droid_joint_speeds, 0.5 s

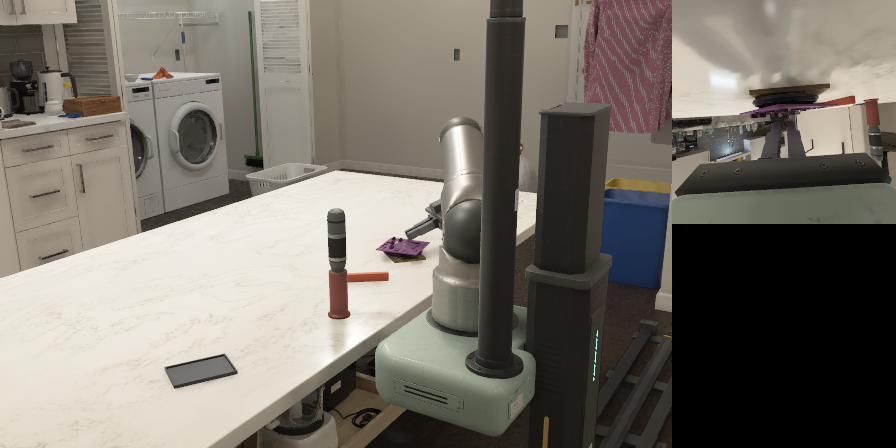R joints 59 69 -17 63 68 103 38, 423 -453 55, 59 71 -37, -77 64 0, 9. Torso joints 443. Base. Camera -466 1115 604, 56 -78 -28, -82 -58 -3

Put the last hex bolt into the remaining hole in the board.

[0.01, 0.02, 0.00, -0.02, 0.00, 0.00, 0.00, 0.94, 0.000, 0.000, 0.000, 0.000]
